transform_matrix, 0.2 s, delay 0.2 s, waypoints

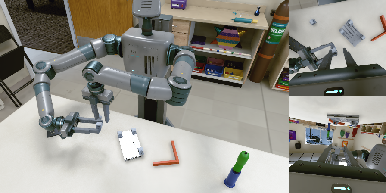R 578 -68 152, -26 97 -1, -97 -26 -1, 52. L 573 -41 215, 0 0 -100, -1 100 0, 45. Base. Camera 1135 379 889, -73 -27 -63, -35 94 1
right matrix: 0.011 -0.965 -0.262 0.578 -0.005 -0.262 0.965 -0.068 -1.000 -0.010 -0.008 0.152; gripper: 0.052
left matrix: -1.000 -0.005 -0.002 0.573 -0.005 1.000 0.003 -0.041 0.002 0.003 -1.000 0.215; gripper: 0.045
base: 0.000 0.000 0.000

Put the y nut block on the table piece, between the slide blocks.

right matrix: -0.005 -0.966 -0.258 0.578 0.005 -0.258 0.966 -0.067 -1.000 0.003 0.006 0.153; gripper: 0.042
left matrix: -0.973 -0.230 -0.003 0.575 -0.230 0.973 0.004 -0.059 0.002 0.005 -1.000 0.177
